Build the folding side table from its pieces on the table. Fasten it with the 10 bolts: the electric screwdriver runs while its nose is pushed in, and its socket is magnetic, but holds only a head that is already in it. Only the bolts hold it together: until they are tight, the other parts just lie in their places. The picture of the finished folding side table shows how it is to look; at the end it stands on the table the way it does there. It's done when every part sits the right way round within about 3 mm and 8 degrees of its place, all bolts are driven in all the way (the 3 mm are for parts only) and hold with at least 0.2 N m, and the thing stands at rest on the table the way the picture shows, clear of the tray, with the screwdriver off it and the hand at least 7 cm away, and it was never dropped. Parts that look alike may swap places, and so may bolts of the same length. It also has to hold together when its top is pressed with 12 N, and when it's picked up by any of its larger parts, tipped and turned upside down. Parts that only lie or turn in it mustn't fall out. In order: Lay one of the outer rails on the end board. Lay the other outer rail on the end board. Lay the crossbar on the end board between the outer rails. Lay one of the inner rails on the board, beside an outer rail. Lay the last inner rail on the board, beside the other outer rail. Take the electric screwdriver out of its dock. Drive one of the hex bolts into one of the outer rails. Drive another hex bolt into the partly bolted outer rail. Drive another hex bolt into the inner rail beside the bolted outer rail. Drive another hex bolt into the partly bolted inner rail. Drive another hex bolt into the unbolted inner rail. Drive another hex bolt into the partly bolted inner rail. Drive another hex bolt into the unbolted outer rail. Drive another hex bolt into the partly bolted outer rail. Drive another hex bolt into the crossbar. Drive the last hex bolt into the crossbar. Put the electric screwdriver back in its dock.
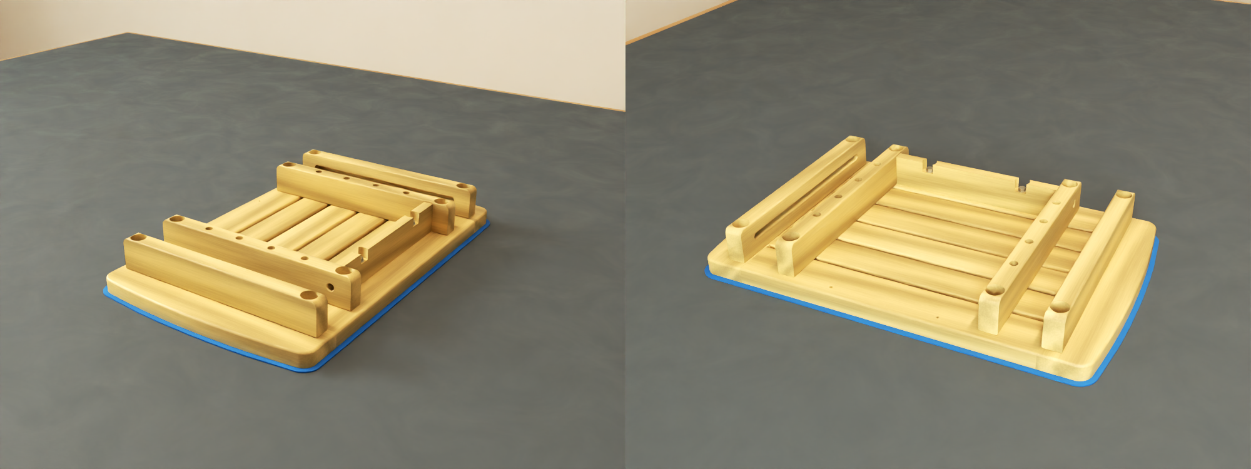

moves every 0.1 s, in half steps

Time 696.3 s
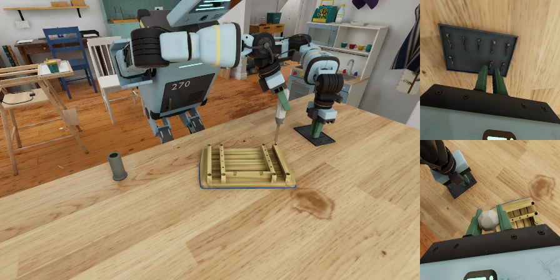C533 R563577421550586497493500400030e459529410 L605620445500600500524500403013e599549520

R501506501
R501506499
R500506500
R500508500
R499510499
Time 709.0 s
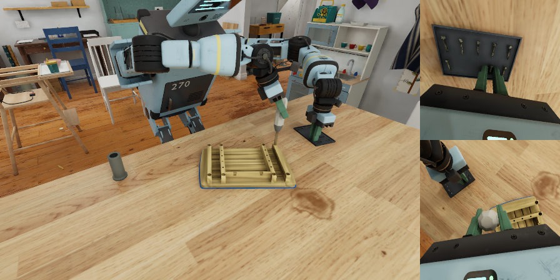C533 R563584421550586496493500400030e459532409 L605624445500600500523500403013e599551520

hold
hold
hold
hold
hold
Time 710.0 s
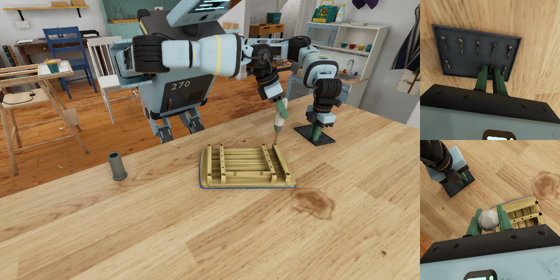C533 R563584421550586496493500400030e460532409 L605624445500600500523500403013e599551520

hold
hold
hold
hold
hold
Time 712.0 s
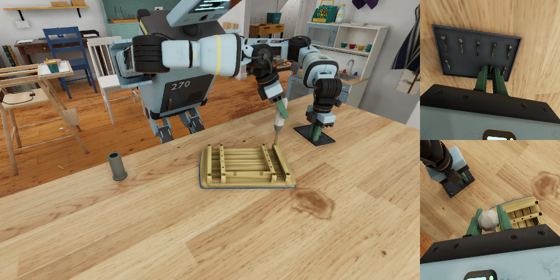C533 R563584421550586496493500400030e459532409 L605624445500600500523500403013e599551520

hold
hold
hold
hold
hold
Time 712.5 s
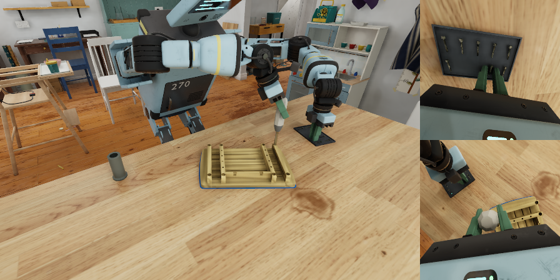C533 R563584421550586496493500400030e459532409 L605624445500600500523500403013e599551520

hold
hold
hold
hold
L500502500500500500487
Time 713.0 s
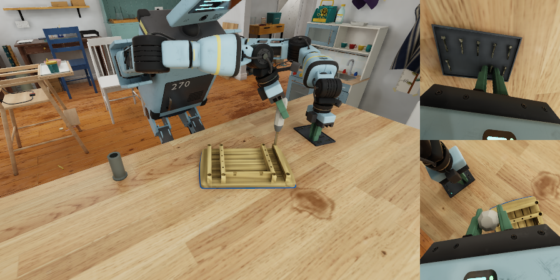C533 R563584421550586496493500400030e459532409 L605624445500600500523500403013e599551520

hold
hold
hold
hold
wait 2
L501494499
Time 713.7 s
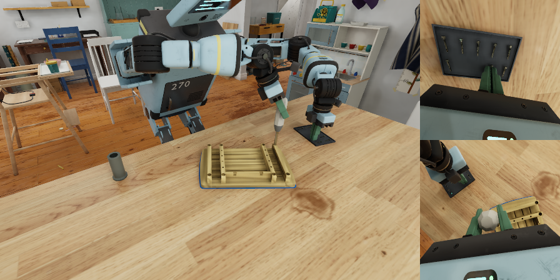C533 R563584421550586496493500400030e459532409 L605624445500600500523500403002e599551520

L501482499
R500508500 L498466496498502496500e499474501
R500502500 L493454493498504490500
R500494500 L483458489497508480500
R500486500 L474472487496512472500
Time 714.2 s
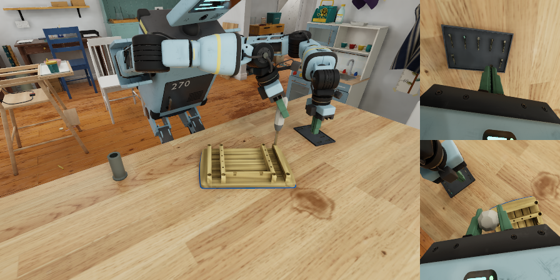C533 R563583421550586497493500400030e459532409 L603615444509600498519497402002e598545520

R493468493 L471482487495512468500
R484446485 L471484487495512468500
R475436471e474470498 L470484485495514468500
R474428461 L470486485495514465500
R475424460 L470484485495514465500e481474474
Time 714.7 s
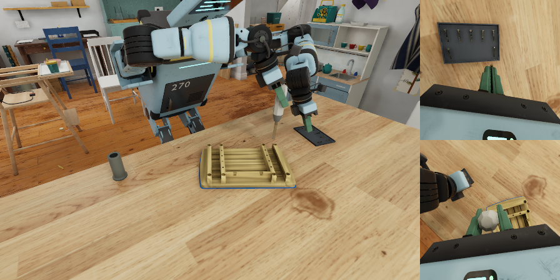C533 R558570415550586497493500400030e454527408 L595611440539592491504488401002e595539516

R485418464 L470482485495514468500
R512422481 L470484485495514468500
R544430506e551472543 L470484485495514468500
R567448525 L470484485495514468500
R577462532 L469482487495514465500
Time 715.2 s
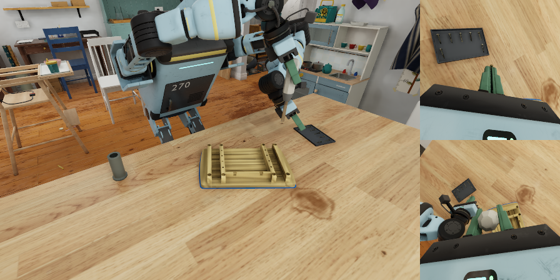C533 R565550412550587497493500400030e462521417 L587606435563575479486485402002e589533507

R569484532 L467482485495514465500
R554504527 L466482484495512468500
R534516516 L464482483495512468500
R513524507499500499500 L466482481495514468500
R500522500 L464480483493514466500
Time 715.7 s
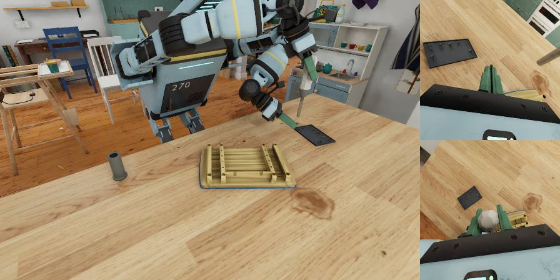C533 R577552418550586496493500400030e475524427 L578601431580550467469487406002e579531495

R497514500 L464480485495514465500
R499506501e496494499 L464480485496514466500
L464480485495514468500
L468480484495514468500
L474482478495514468500
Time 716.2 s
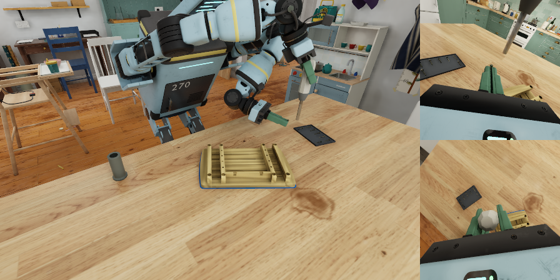C533 R577554418550586496493500400030e474523426 L568596426586521453453495412002e566531484

L501488470495510473500
L529496467497506483500
L537500472
L529502481
L515500490
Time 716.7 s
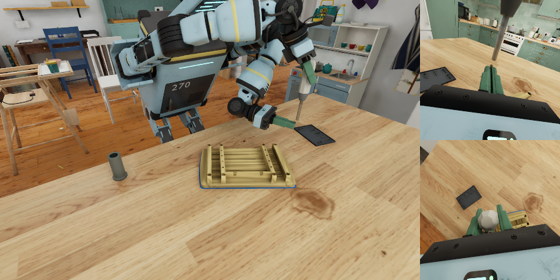C533 R577554418550586496493500400030e474524426 L573594419585507448448500414002e563532482

hold
hold
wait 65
R500500503
R502504504
R501506501
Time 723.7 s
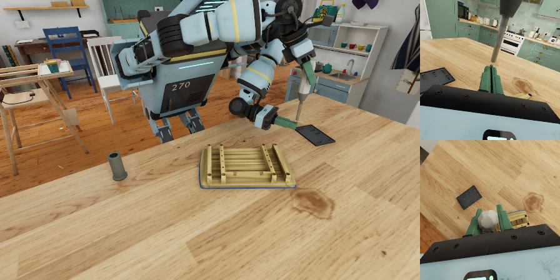C533 R577554419550586496493500400030e475524426 L574594419585508448448500414002e564532482

R500506500
R500504500
R500504500
R499502501
R499500501
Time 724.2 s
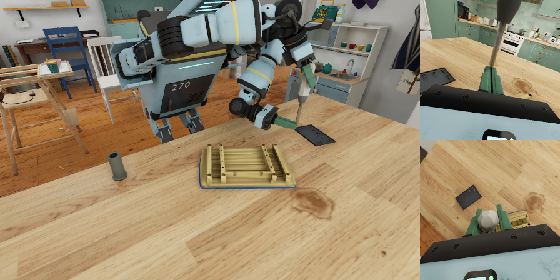C533 R577556419550586496493500400030e474525425 L574594419585508448448500414002e564532482

hold
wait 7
R500500500
R500506500
R501512501
R501514501
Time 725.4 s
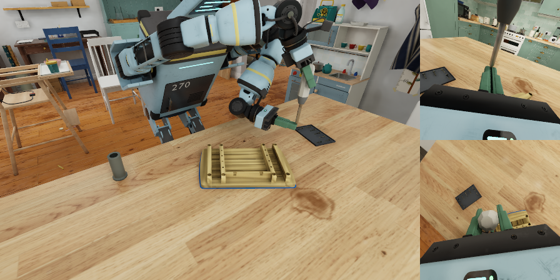C533 R577557419550587496493500400030e474525425 L574595419585508449448500414002e564532482

R501514501
R500512500
hold
R499500501
R500494503
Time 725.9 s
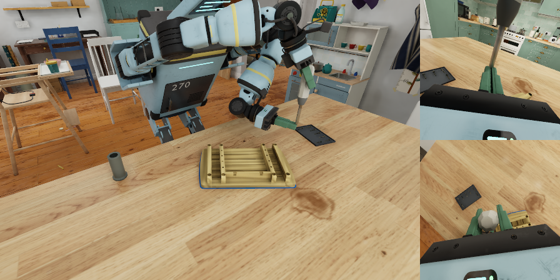C533 R577557419550586496493499400030e474525424 L574594418585508448448500414002e564532482

R500496503
hold
hold
hold
R499498501
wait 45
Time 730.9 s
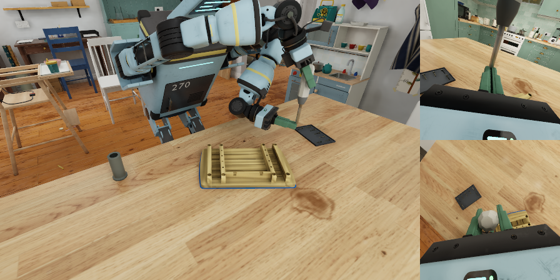C533 R577557419550586496493499400030e474525425 L574594419585508448448500414002e564532482

L501500499500500500514
L501500499500500500508
R500496500
hold
L497500503
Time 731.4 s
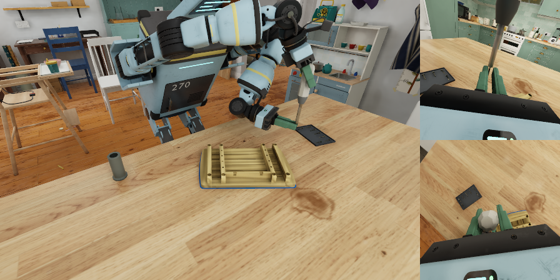C533 R577557419550586497493500400030e474525425 L574594418585508448448500414010e564532482

L487500507
L479500513
L472500523500498506500
L472502529502494513500
L496508524502490521500
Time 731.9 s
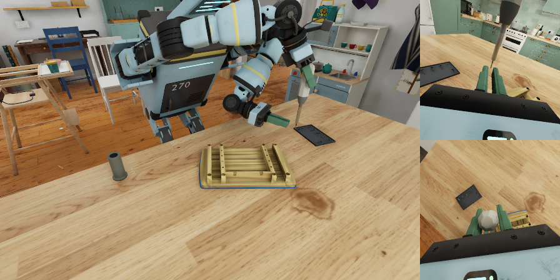C533 R577557419550586496493500400030e474525425 L568595424586514451451497413010e563531482

R497498497 L523514516504486528500
R494502492 L534516513504486531500
R487506482 L536516512502486532500
R476508467 L533514512502486532500
R468512450 L531512510505486532500
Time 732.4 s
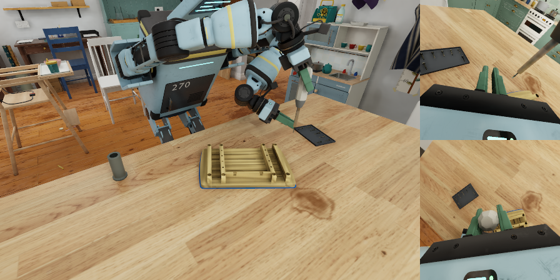C533 R574559413550586496493500400030e471526421 L577599428584541464466487407010e574531490

R457516437e459506461 L531514510505486532500
R453518430 L533514512504484531500
R451518426 L533514512502484532500
R451518426 L531514510502486532500
R451520423 L530516512505486532500
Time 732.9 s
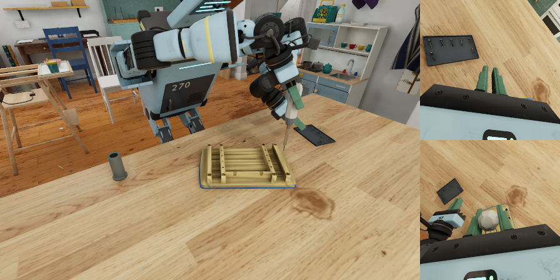C533 R561564393550586496493500400030e460530410 L586603430571567477485483403010e584532500

R453522428e463514473 L530516512505486532500
R460526437 L531516510502486532500
R470528453 L530516512502484532500
R485530475 L530514512505484532500
R494526492 L529512511505486532500
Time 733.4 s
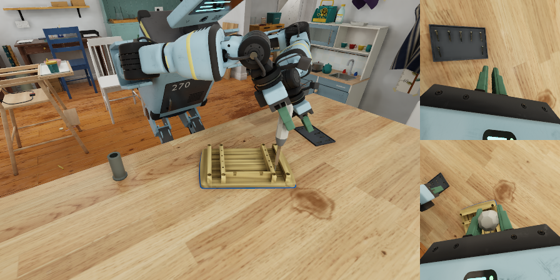C533 R553572380550586496493500400030e452535404 L594607433549586489504485401010e591536509

R497518500 L529512511502486532500
R500512500 L527512512502486532500
R500504500 L526510511504486531500
L527510509504486531500
L526512511504486531500
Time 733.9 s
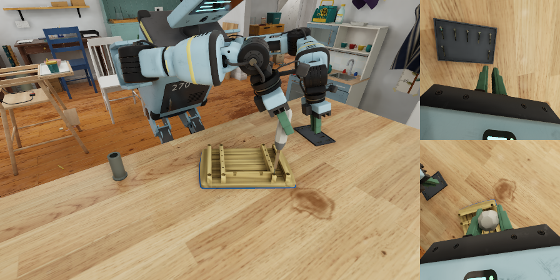C533 R553575380550586496493500400030e452537404 L602610436522598497522492403010e595542514

L526512511504484531500
L524520509504486531500
L520528508502488527500e501522496
L513534504500494514500
L506534503500498503500
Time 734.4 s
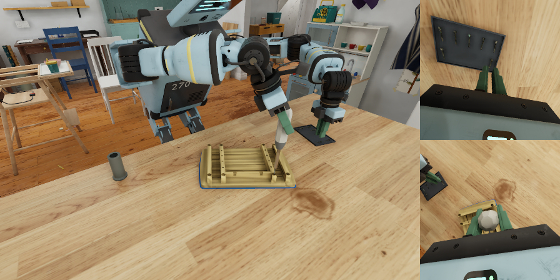C533 R553575380550586496493500400030e452536404 L607617438500600500532500405010e596548514

L500528503
L500514500500500500500
L500506500
L500502500
hold
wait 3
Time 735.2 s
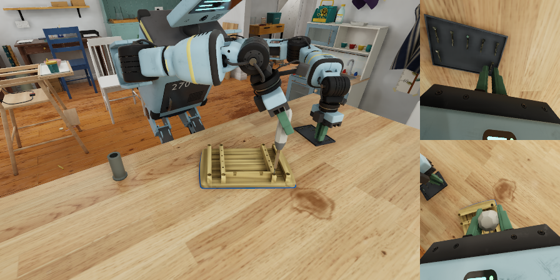C533 R553575380550586496493500400030e452536404 L607620438500600500532500405010e596550513

hold
hold
hold
hold
hold
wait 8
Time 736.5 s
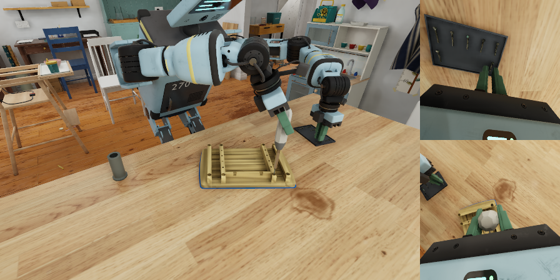C533 R553575380550586496493500400030e452536404 L607620438500600500532500405010e596550513

hold
hold
hold
hold
hold
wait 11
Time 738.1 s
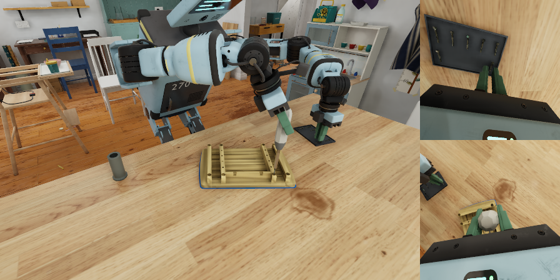C533 R553575380550586496493500400030e452536404 L607620438500600500532500405010e596550513

hold
hold
hold
hold
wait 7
R499500501
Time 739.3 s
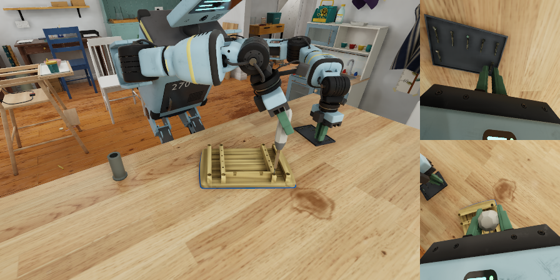C533 R553575380550586496493500400030e452536404 L607620438500600500532500405010e596550513

R499504501
R499506499
R500506497
R500506497
R500506500
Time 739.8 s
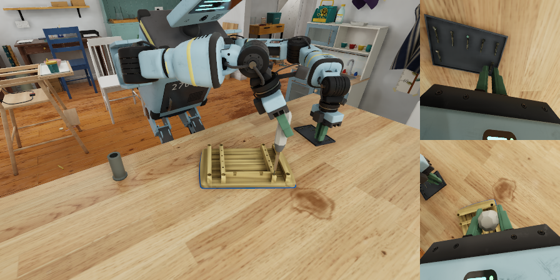C533 R553577380550586496493500400030e451537403 L607620438500600500532500405010e596550513

R499504501
R499504501
R500504503
R501506501
R500504500
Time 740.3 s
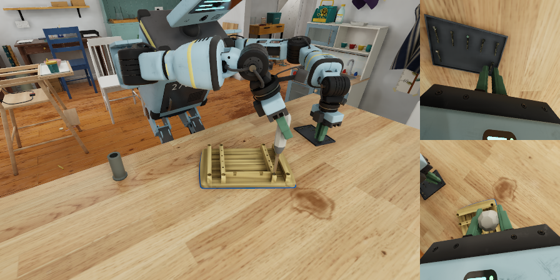C533 R553578380550586496493500400030e451538403 L607620438500600500532500405010e596550513

R497502500
R497500500
hold
R500500500
R500502500
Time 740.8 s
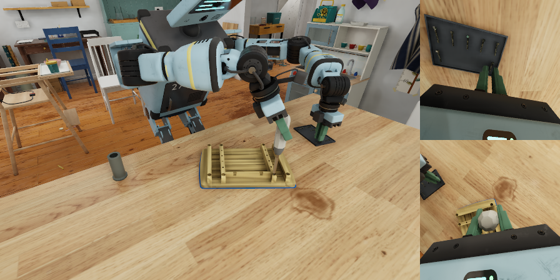C533 R553579380550586496493500400030e451539403 L607620438500600500532500405010e596550513

R501504501
R501504501
R500504500
R500504500
R500504500
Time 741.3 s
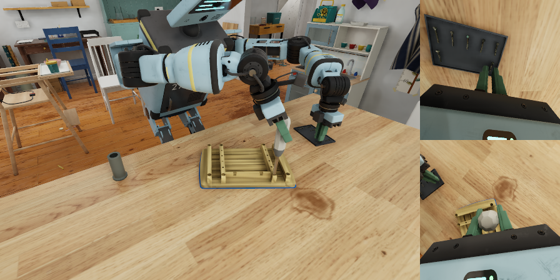C533 R553581380550586496493500400030e451539403 L607620438500600500532500405010e596550513

R500502500
R499500501
hold
R499498501
R499498501
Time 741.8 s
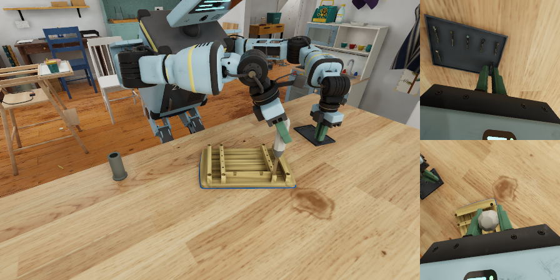C533 R553581380550586496493500400030e451540403 L607620438500600500532500405010e596550513

R497498500
hold
R500500497
R501500499
hold
